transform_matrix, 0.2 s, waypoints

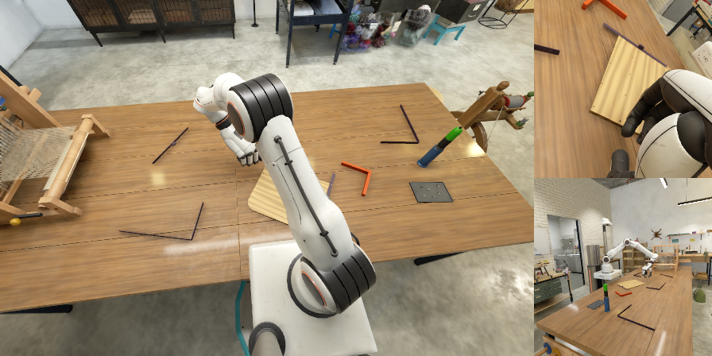R 572 161 61, 0 0 -100, -62 -79 0, 9, tips 24 45 154, 25 88 157, 9 62 105, -14 57 94, -30 56 85. Base. Camera 11 149 789, 53 -6 -85, -12 -99 0
matrix: 0.786 -0.618 0.004 0.572 -0.618 -0.786 -0.002 0.161 0.005 -0.001 -1.000 0.061; gripper: 0.009; thumb: 0.024 0.045 0.154; index: 0.025 0.088 0.157; middle: 0.009 0.062 0.105; ring: -0.014 0.057 0.094; little: -0.030 0.056 0.085
base: 0.000 0.000 0.000

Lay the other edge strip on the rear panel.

matrix: 0.792 -0.610 0.005 0.572 -0.610 -0.792 -0.005 0.161 0.007 0.001 -1.000 0.061; index: 0.024 0.088 0.157
base: 0.072 0.174 -0.002
